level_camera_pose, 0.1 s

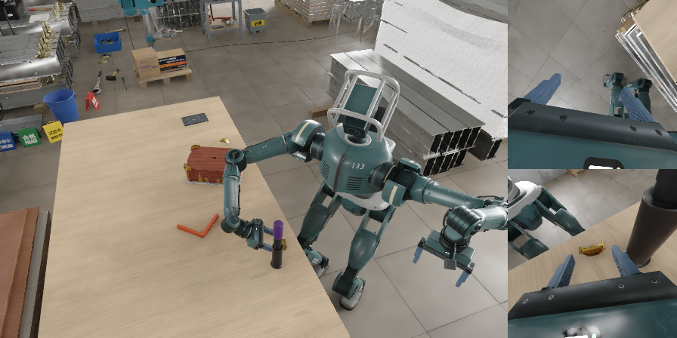R 69 1152 905, 84 54 -2, -2 0 -100, 68. L 509 892 596, 0 100 0, -76 0 65, 110. Base. Camera 1185, -1 65 76, 100 2 0
R517788476584554498498500400068 L627723399500600500424500565110 B500500500

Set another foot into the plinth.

R520790476584554498497500400068
